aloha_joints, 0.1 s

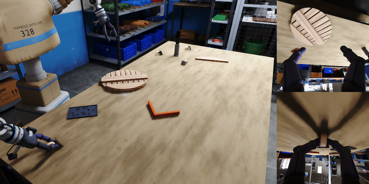R joints 74 58 -119 52 -13 48 -36, 465 -450 23, 34 58 -74, -86 51 0, 13, tips 0 -14 145, 0 15 146. L joints 128 41 -113 123 -73 -1 80, 434 269 266, 42 0 -91, 0 100 1, 99, tips 0 58 146, 0 -58 147. Torso joints 487. Base. Camera 957 -894 606, -25 82 -51, 96 28 0
[2.236, 0.710, -1.965, 2.143, -1.269, -0.011, 1.399, 0.79, 0.000, 0.058, 0.146, 0.000, -0.058, 0.147, 1.290, 1.008, -2.078, 0.914, -0.228, 0.839, -0.632, 0.10, 0.000, -0.014, 0.145, 0.000, 0.015, 0.146, 0.487, 0.000, 0.000, 0.000]

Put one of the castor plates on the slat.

[2.236, 0.710, -1.965, 2.143, -1.269, -0.011, 1.398, 0.79, 0.000, 0.058, 0.146, 0.000, -0.058, 0.147, 1.290, 1.008, -2.078, 0.913, -0.228, 0.840, -0.632, 0.00, 0.000, 0.016, 0.128, 0.000, -0.031, 0.112, 0.487, 0.000, 0.000, -0.001]
